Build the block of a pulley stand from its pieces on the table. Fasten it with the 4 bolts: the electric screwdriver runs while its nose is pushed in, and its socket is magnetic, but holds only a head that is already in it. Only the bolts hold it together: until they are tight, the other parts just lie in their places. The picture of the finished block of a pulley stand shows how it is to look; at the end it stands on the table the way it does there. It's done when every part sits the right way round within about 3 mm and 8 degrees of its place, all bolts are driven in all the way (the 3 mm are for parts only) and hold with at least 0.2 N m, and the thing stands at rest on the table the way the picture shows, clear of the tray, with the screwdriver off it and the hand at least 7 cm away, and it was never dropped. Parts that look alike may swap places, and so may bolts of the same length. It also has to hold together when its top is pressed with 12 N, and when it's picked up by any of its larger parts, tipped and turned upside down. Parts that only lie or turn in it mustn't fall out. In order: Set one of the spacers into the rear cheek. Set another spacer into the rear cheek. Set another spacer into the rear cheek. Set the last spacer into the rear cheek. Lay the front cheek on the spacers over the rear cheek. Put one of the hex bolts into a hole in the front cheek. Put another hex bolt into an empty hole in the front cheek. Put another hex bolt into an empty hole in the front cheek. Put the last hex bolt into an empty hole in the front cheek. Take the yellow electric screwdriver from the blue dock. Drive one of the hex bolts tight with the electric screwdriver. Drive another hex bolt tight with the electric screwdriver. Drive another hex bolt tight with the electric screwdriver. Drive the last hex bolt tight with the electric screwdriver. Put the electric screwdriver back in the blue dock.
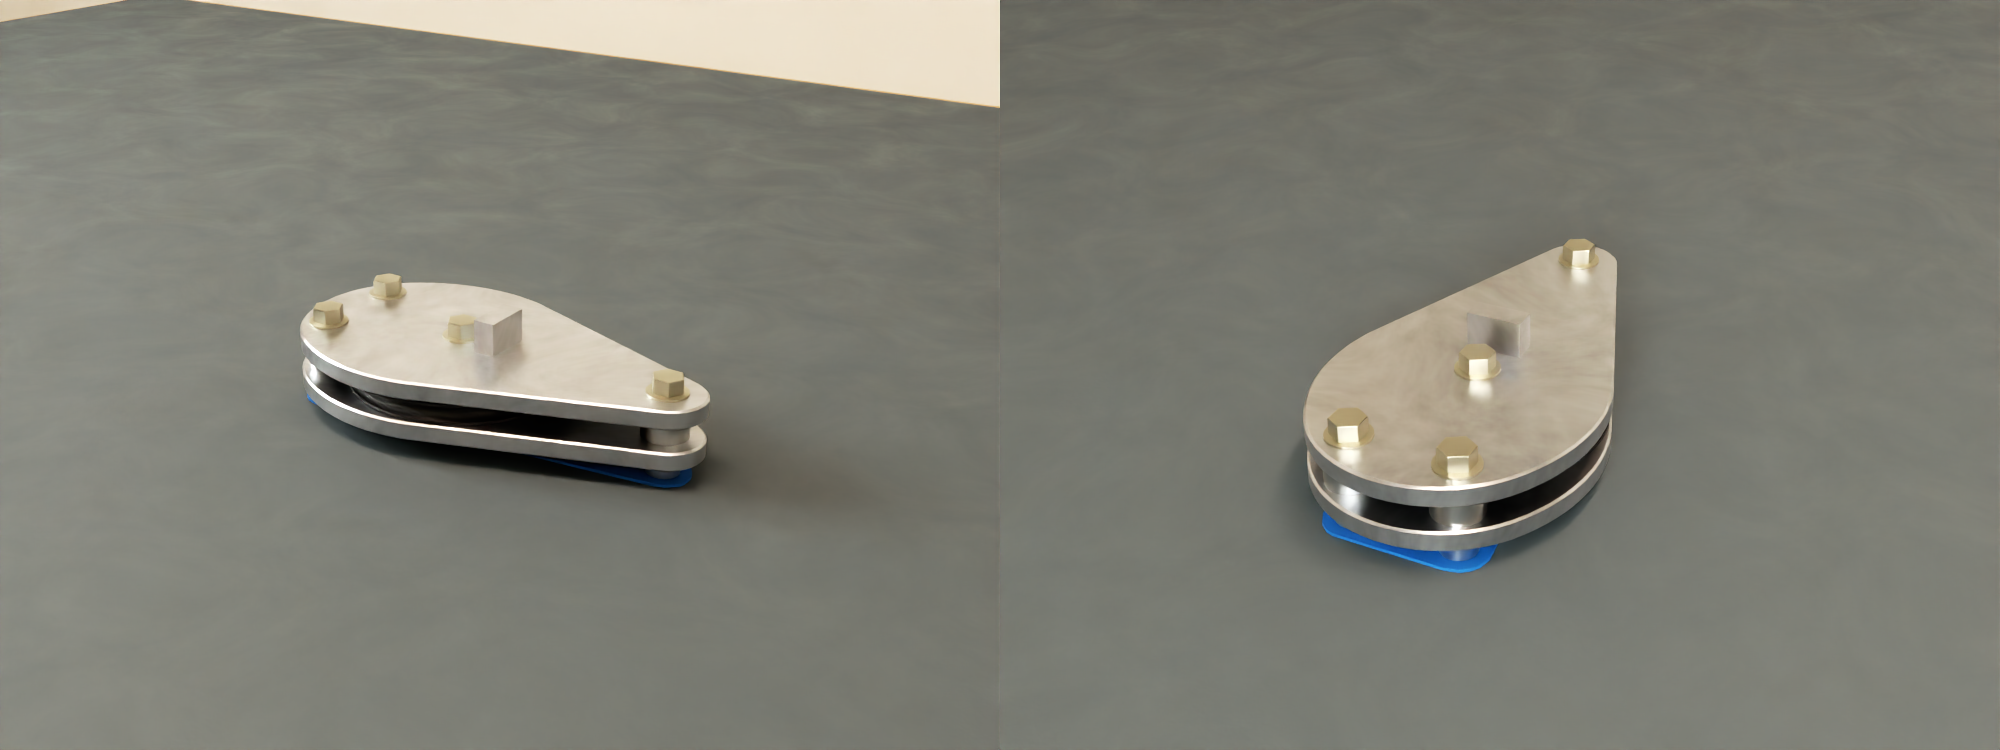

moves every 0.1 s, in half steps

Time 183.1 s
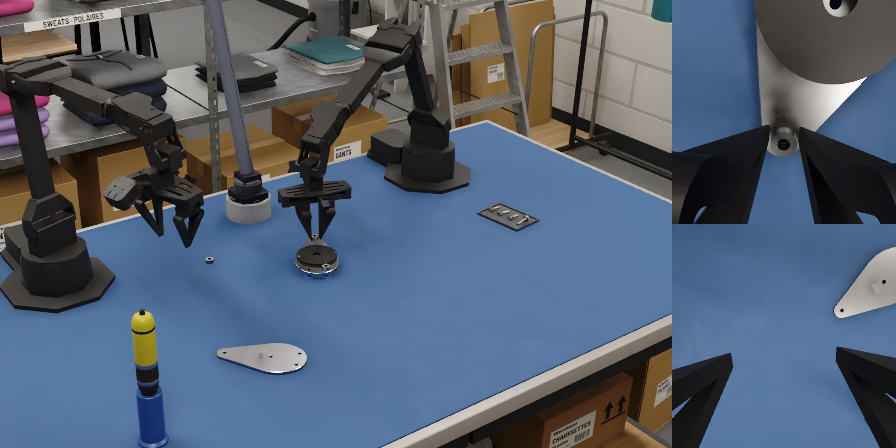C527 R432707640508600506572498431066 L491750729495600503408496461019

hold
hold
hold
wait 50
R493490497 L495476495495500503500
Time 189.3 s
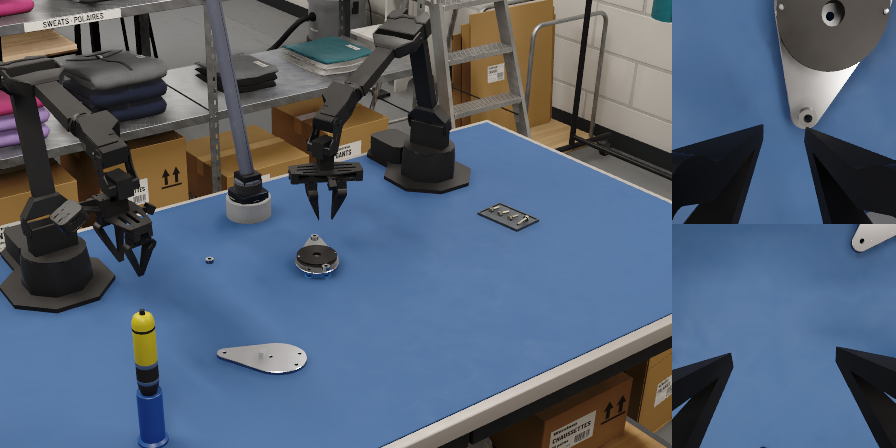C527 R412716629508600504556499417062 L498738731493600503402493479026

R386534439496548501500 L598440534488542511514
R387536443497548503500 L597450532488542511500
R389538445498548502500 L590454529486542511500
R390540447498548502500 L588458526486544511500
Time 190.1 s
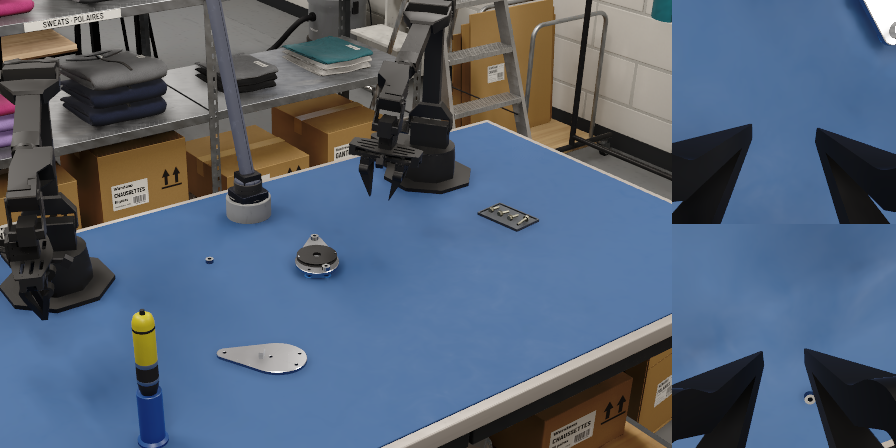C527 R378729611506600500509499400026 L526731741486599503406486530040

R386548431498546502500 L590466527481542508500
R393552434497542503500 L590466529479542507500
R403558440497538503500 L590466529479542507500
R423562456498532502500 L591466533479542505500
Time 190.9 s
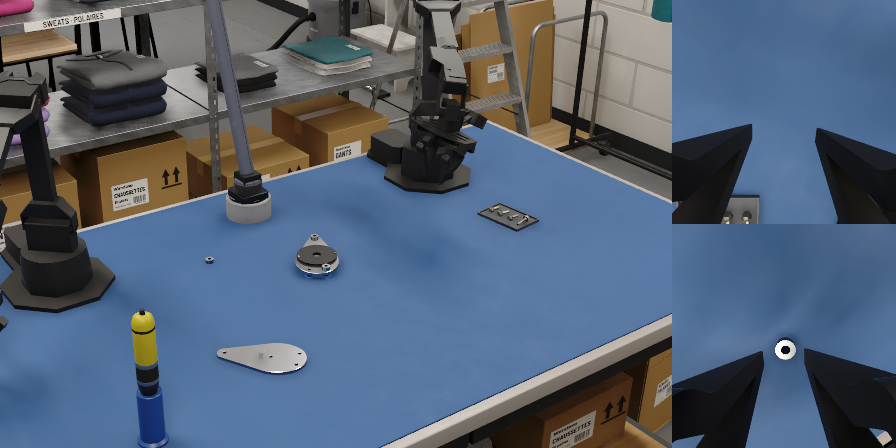C527 R356746599503600499475500403026 L553726750480598495431489572040

L606468536477536499500
L595468530479528498500
L574470520483516498500
L548472512
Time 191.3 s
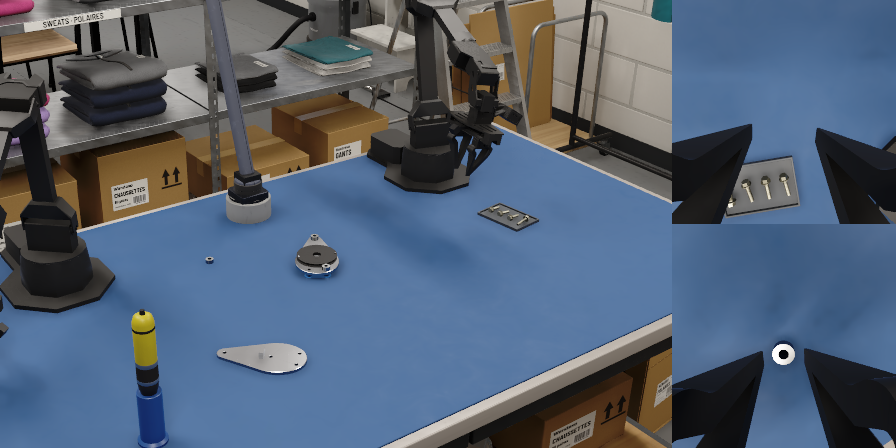C527 R355749599503600499475500403026 L570723755478597490448497585040

L528476504
hold
hold
hold
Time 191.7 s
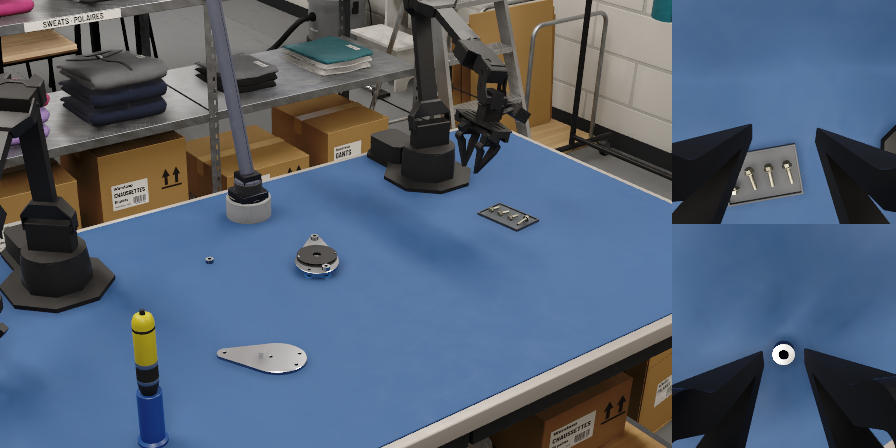C527 R355749599503600499475500403026 L574722756478597489448497586040

hold
hold
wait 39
R500506498
R502516500498500500500
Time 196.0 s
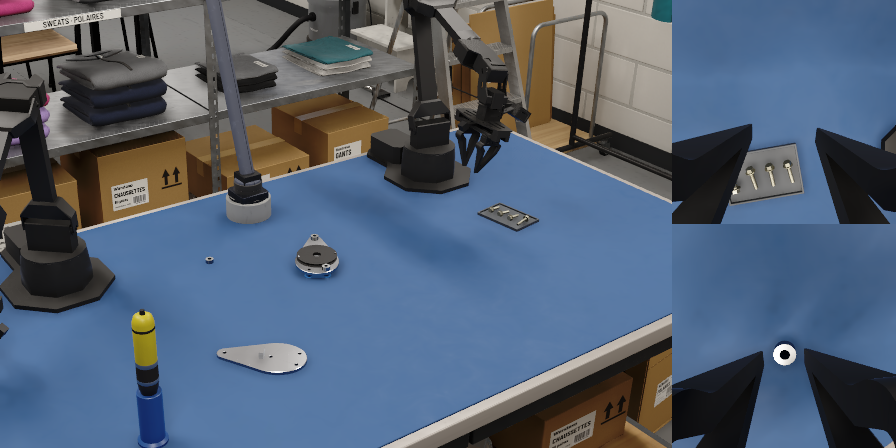C527 R355749599503600499475500403026 L574722756478597489448498586040

R502520500
R500520502
R502518500
R502518500
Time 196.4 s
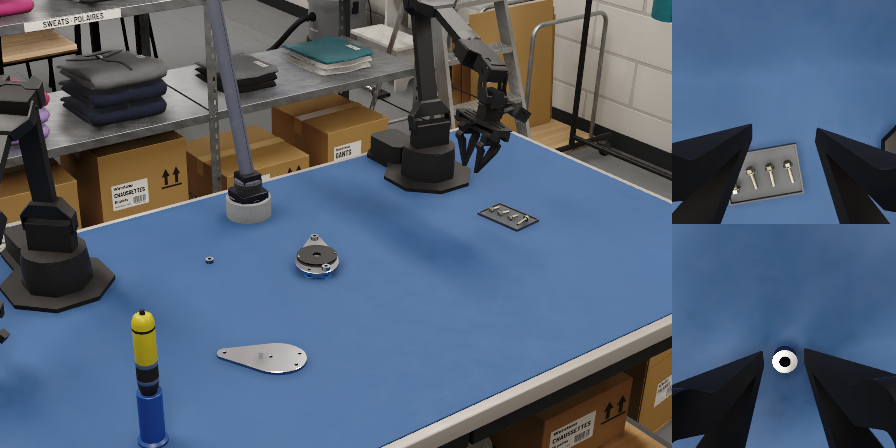C527 R355752599503600499474500403026 L574722756478597489448498586040

hold
hold
hold
R502502500498500500474
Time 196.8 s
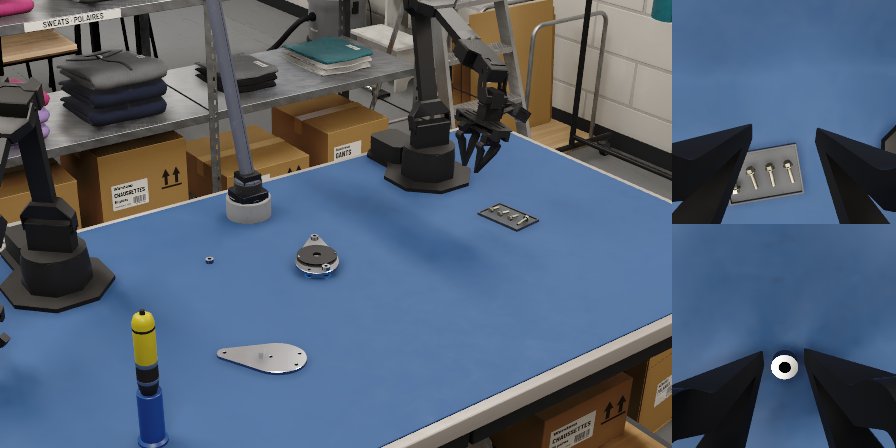C527 R355754599503600499474500403026 L574722756478597489448498586040

hold
R502500500
hold
hold
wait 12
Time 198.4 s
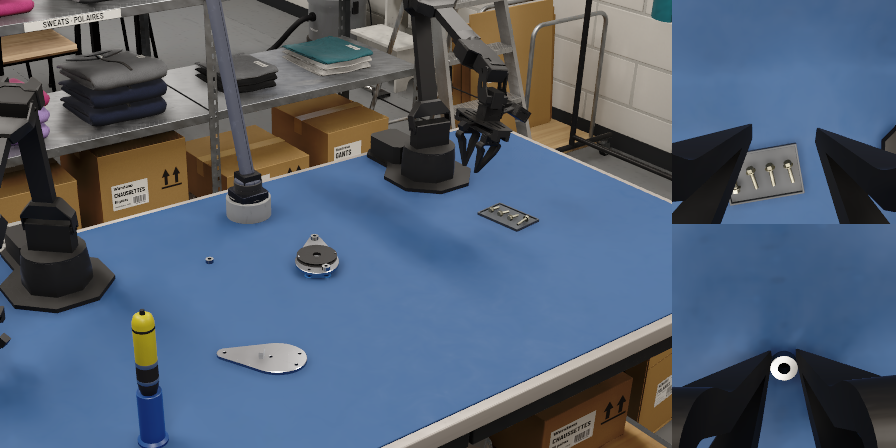C527 R355754599503600499474499403016 L574722756478597489448498586040

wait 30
R502492498
R503470493494498501500
R505444493492496502500
R517420504492490500500
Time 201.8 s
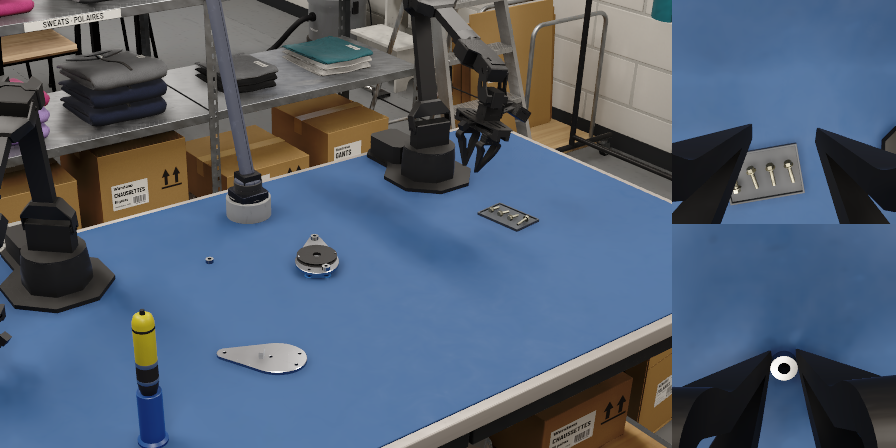C527 R355754600503600500475500403016 L574722756478597489448498586040

R534402515490486500500
R559404536492480500500
R584420555494476499500
R602442572494472499500
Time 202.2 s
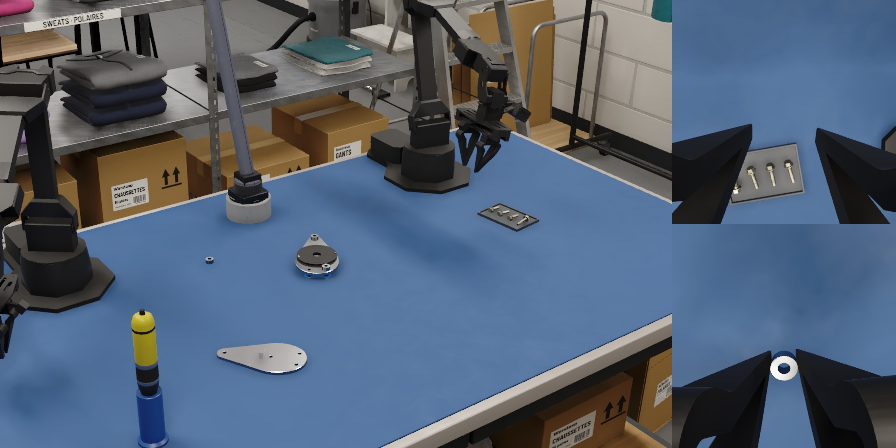C527 R363743605503600499484499401016 L574722756478597489448498586040

R613460575494470499500
R616474579496468499500
R616482581496468499500
R617486583496466499500
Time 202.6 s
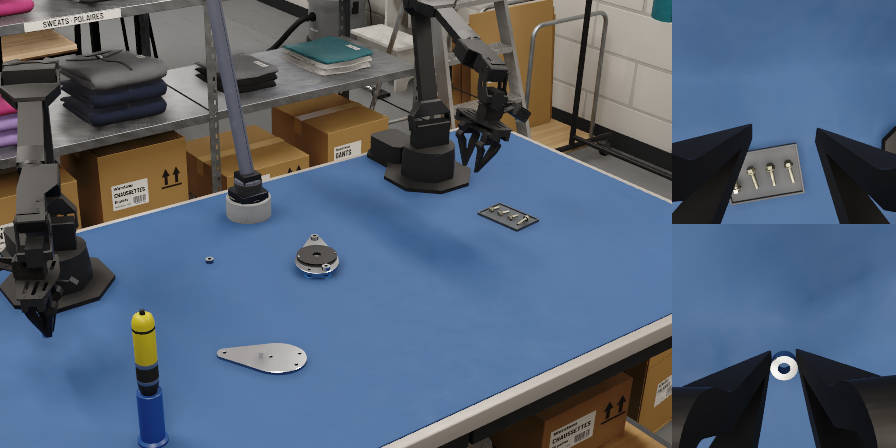C527 R382739618503600499501499400016 L574722756478597489448498586040

R617488583496464499500
R614488581496462499500
R614488579496462499500
R616488579497460497500
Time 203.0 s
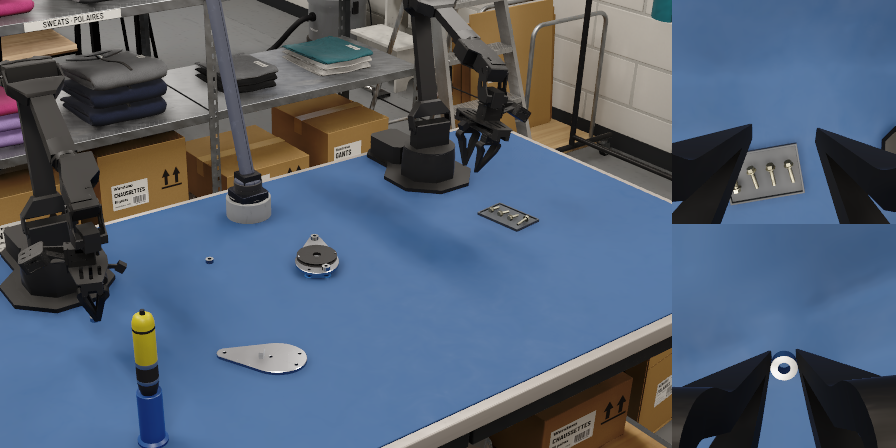C527 R400739631503600500520500402016 L574722756478597489448498586040

R618488578497460497500
R618488580498460498500
R618488580498460498500
R618492580500458498500
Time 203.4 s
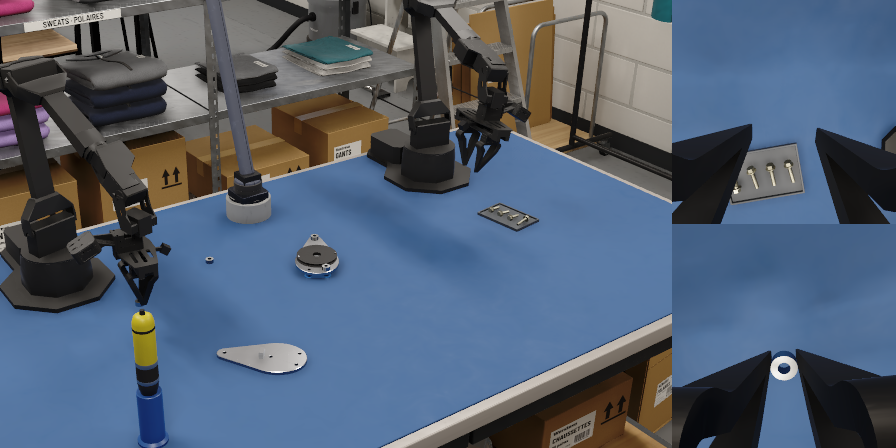C527 R417739644503600501540499408016 L574722756478597489448498586040

R614494581500458500500
R615494583500460500500
R615494585500460500500
R616494587500460498500
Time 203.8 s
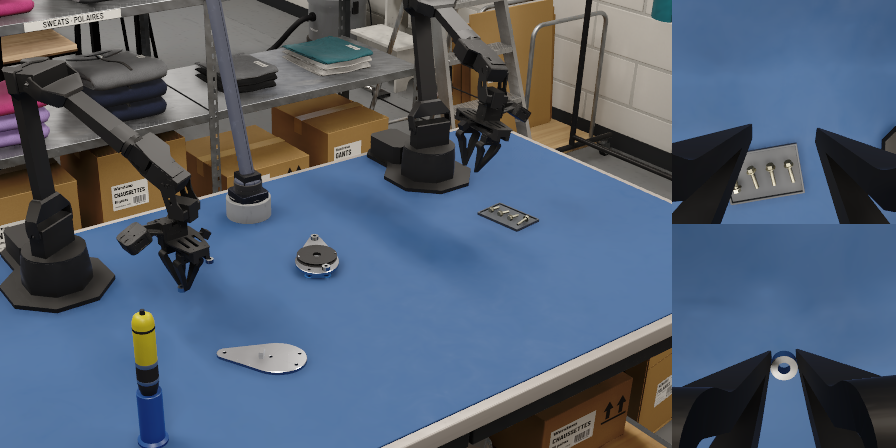C527 R434739656502600502559500419016 L574722756478597489448498586040

R615494585500460498500
R617492585500460498500
R617492585500462498500
R617492585500462498500
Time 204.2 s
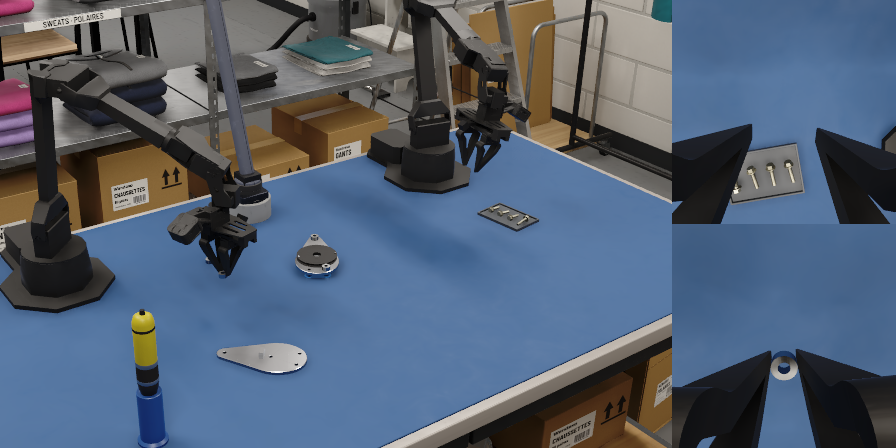C527 R449738668502600502573500431016 L574722756478597489448498586040

R617494585500464498500
R617494585500464498500
R617494585499466496500
R617492585501468496500
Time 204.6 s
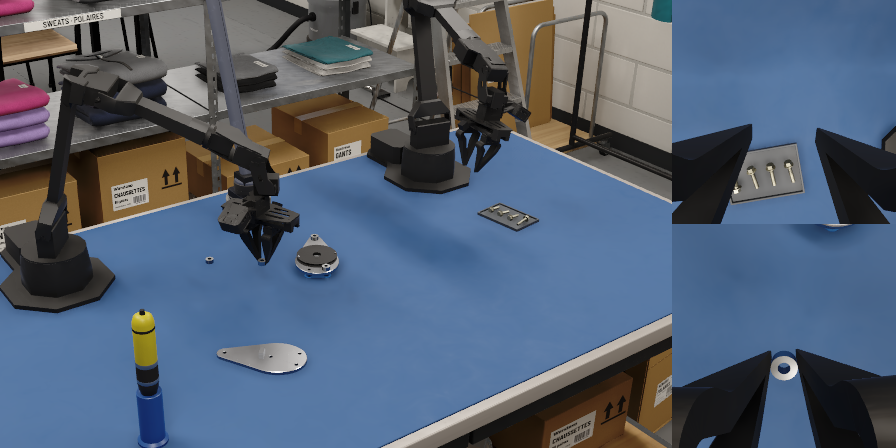C527 R469739682502600502586500448016 L574722756478597489448498586040

R616494581501470496500
R612502578502472498500
R602514570500474498500
R578530554499480496500
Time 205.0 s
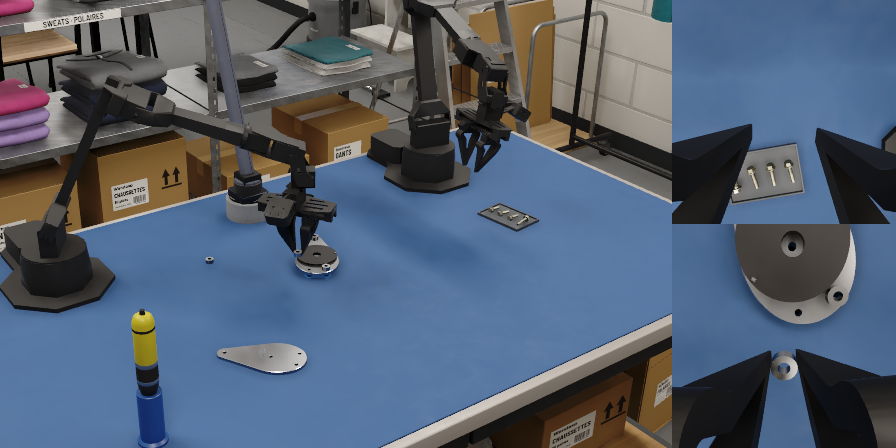C527 R485741693502600503592500461016 L574722756478597489448498586040

R553536537499486496500
R533530521
R523516511
hold
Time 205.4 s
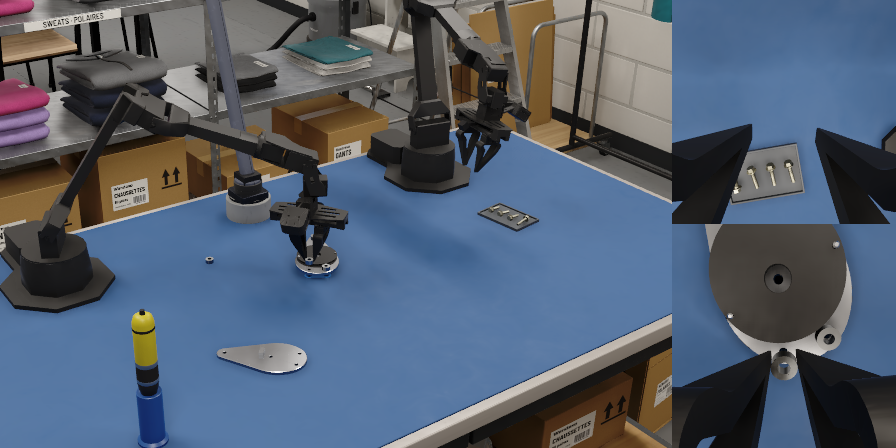C527 R489747696501600503594500465016 L574722756478597489448498586040

hold
hold
hold
hold
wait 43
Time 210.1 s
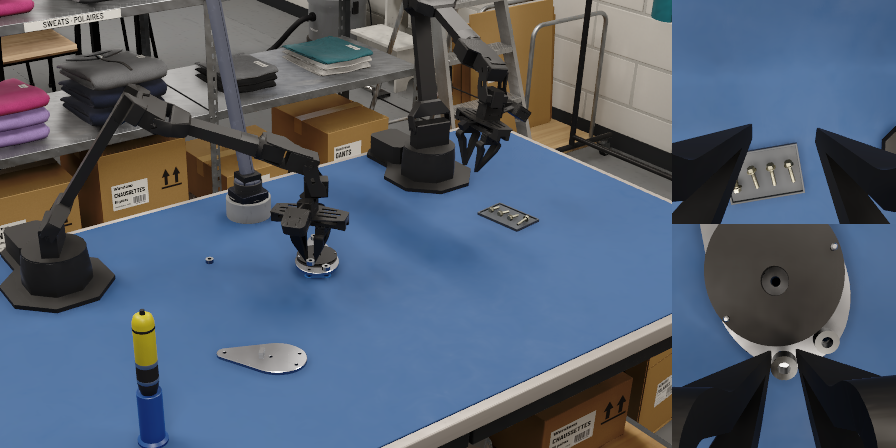C527 R489747696501600503594500465016 L574721756478597489448498586040

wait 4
R507492503
R502498502
R498502502500498498500
R496504501
R496502501
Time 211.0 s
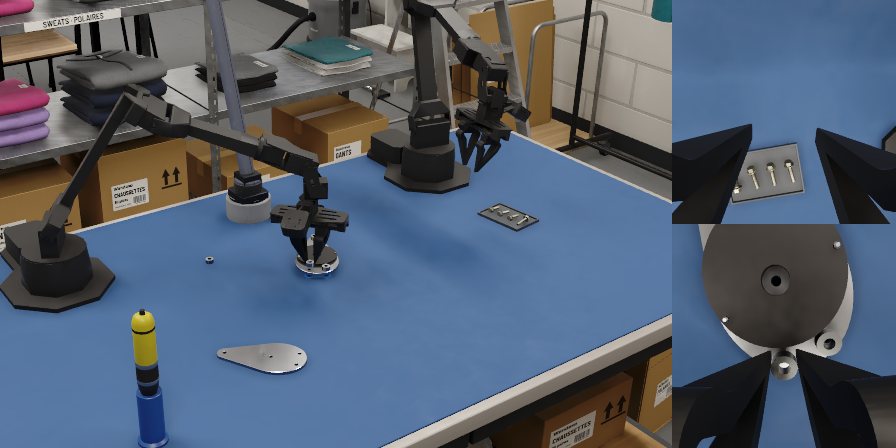C527 R489748696501600503594500465016 L574721756478597489448498586040

R498504502
R500504502
R500504502502500498500
R501504504
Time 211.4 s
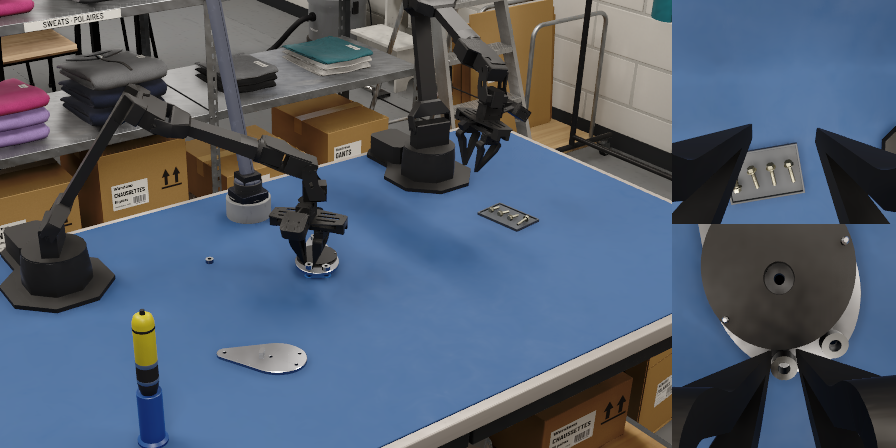C527 R488750696502600503594499466016 L574721756478597488448498586040

hold
R502500502
R502498502500500498500
hold
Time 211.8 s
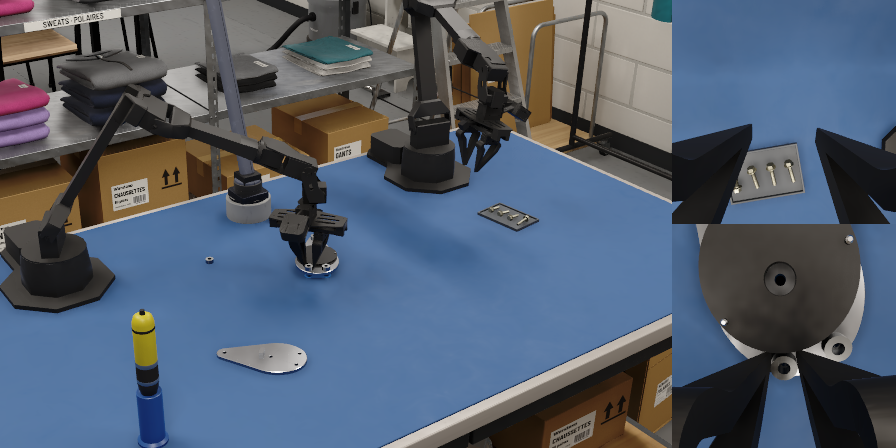C527 R488750696502600503594499466016 L574721756478597488448498586040

hold
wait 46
R502496502500500498514
R502496502500500498511
hold
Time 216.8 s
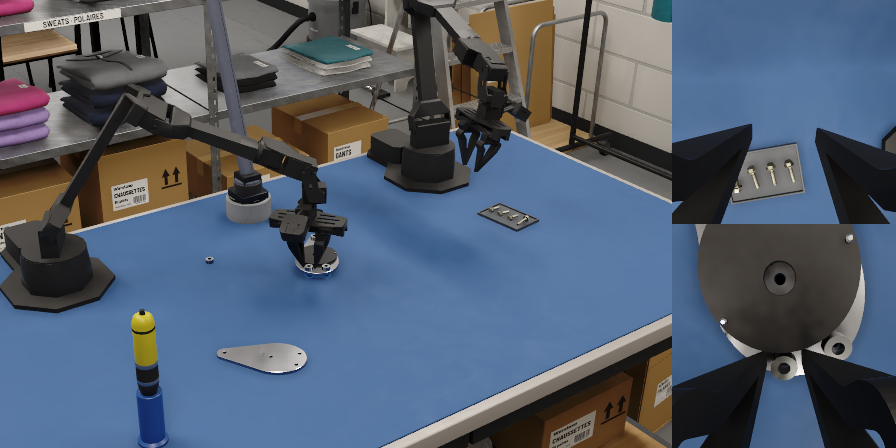C527 R488751696502600503594499466026 L574721756478597488448499586040

hold
hold
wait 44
R505492503
R511468502501500494500
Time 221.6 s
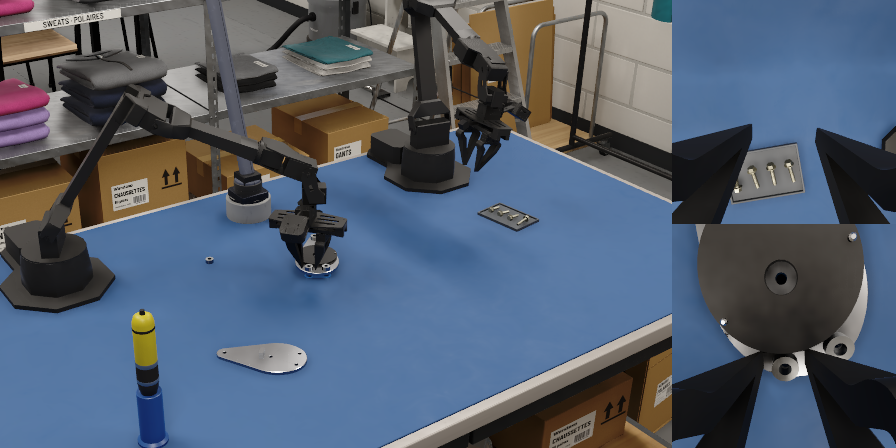C527 R488751696501600502594500466027 L574721756478597488448499586040

R517440502501500487500
R517418502501502487500
R511402504501506487500
R488390509503514487500
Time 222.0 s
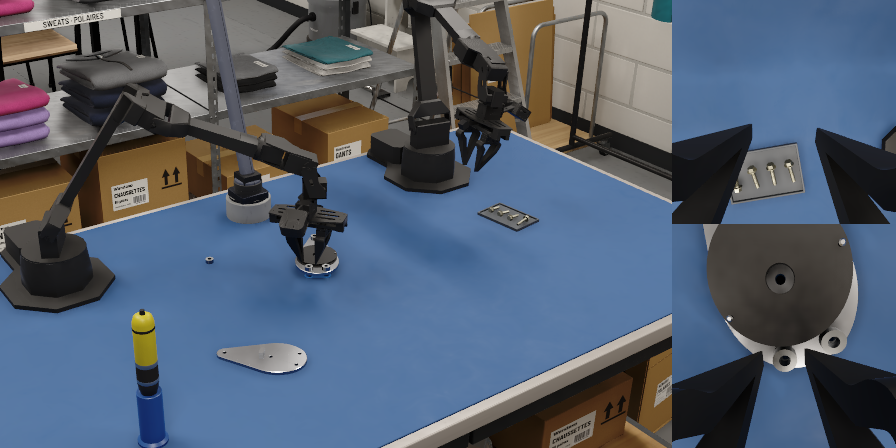C527 R488747696501600502593500464027 L574721756478597488448499586040

R461390517504522489500
R425406529504530491500
R394428538503538495500
R377448544503544495500
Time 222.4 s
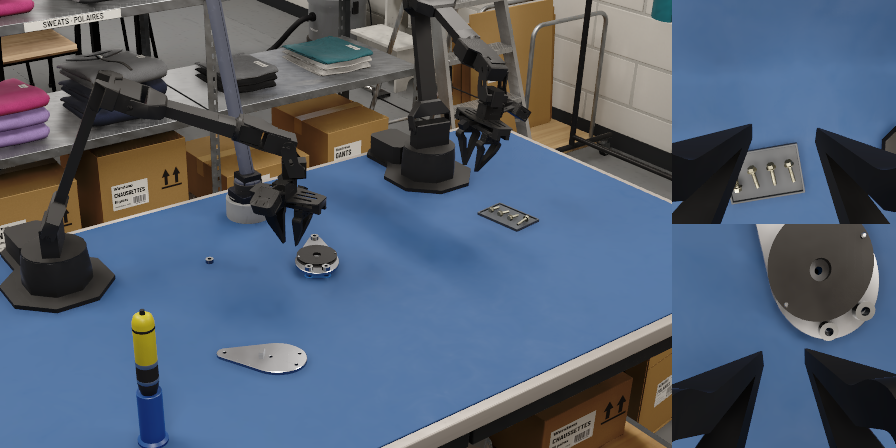C527 R476738700501600503585501448027 L574721756478597488448499586040

R368462544503546493500
R366472540503546493500
R365478538503546493500
R369492535503544495500
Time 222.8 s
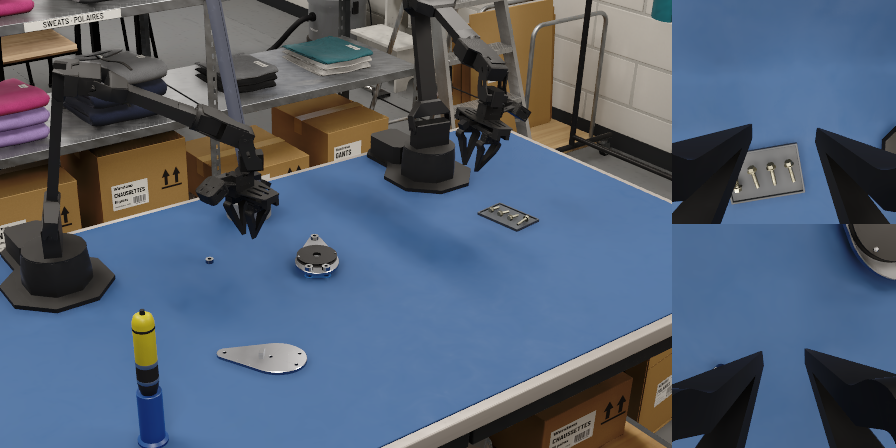C527 R455738706501600503568502426027 L574721756478597488448499586040

R376510534503542495500
R397532527502534498500
R422552519502526500500
R453552510502516500500
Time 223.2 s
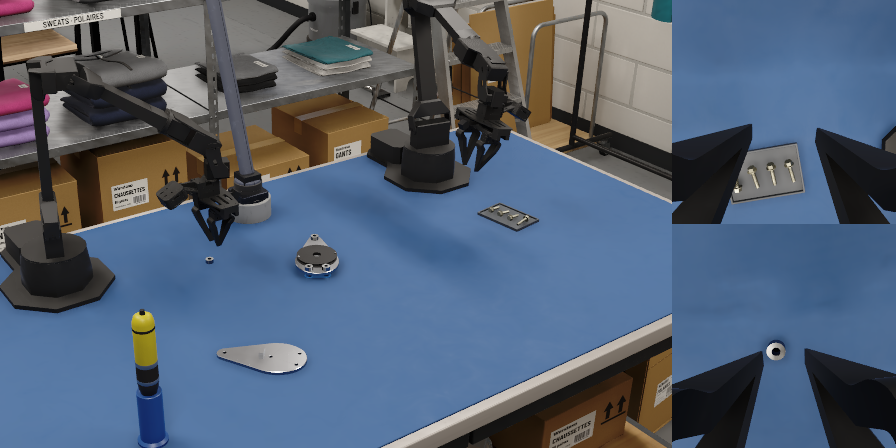C527 R440744709499600502553502416027 L574721756478597488448499586040

R479540505
R493524504
R498514502500502498500
R498508502
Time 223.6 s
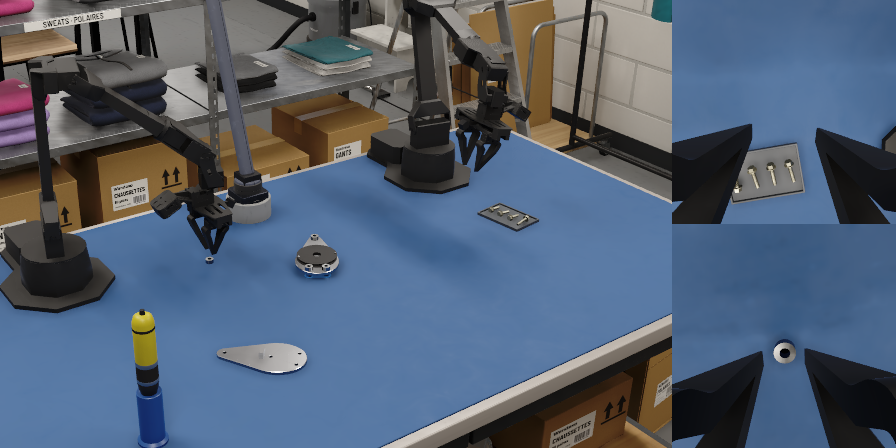C527 R437749710500600503550502414027 L574721756478597488448499586040

hold
hold
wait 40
R502500502
R502508500
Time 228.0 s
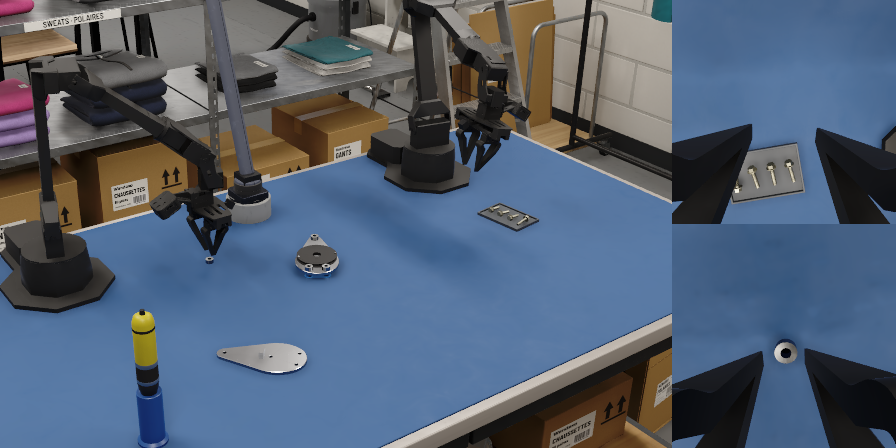C527 R437750710500600503550502413027 L574721756478597488448499586040

R503516497
R503520497
R503518497500498500500
R502516498
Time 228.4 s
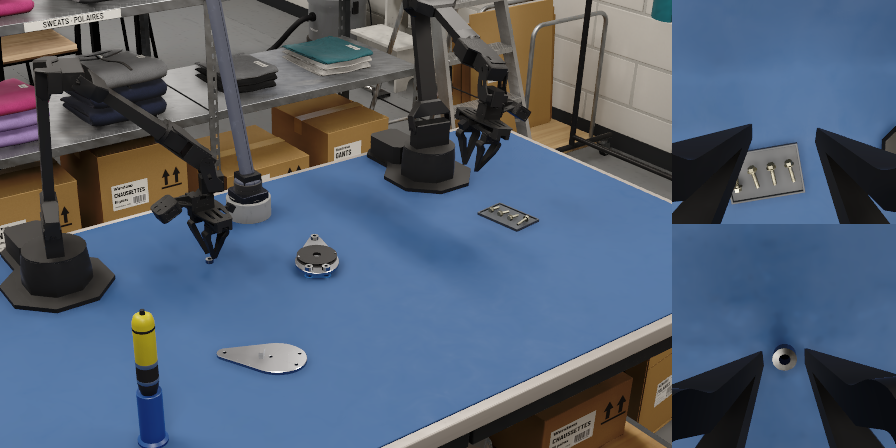C527 R437752710500600503550502414027 L574721756478597488448499586040

R502514498
R502512498
hold
R500504500
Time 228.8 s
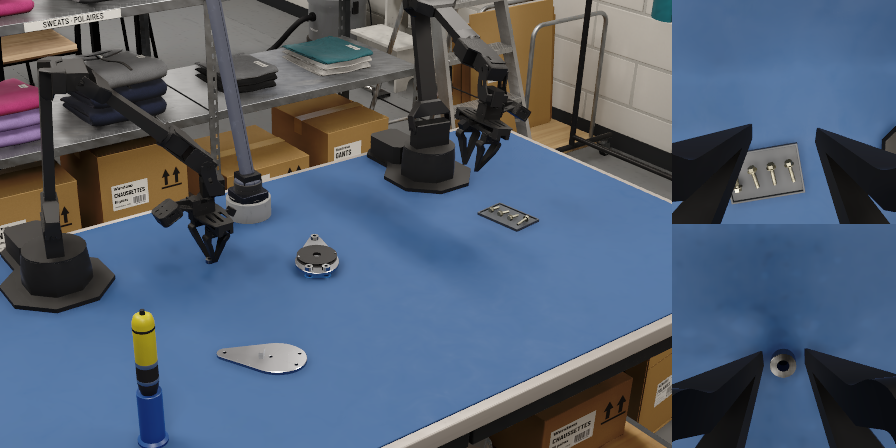C527 R437754710500600502551502414027 L574721756478597488448499586040

hold
hold
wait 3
R500500500500502500474
hold
